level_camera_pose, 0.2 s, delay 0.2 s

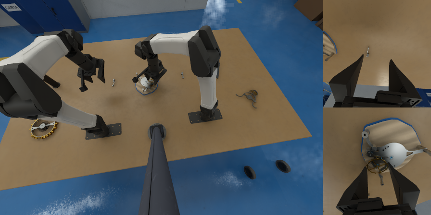R -64 573 420, 6 99 9, -76 -1 64, 58. L -366 510 376, 2 98 22, -100 1 4, 70. Camera 621, 0 92 39, 100 0 0
R484643355506599509424499564058 L409627344502598522400501504070

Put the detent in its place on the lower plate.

R484642355506599509424499564073 L409627344502598521400501504070
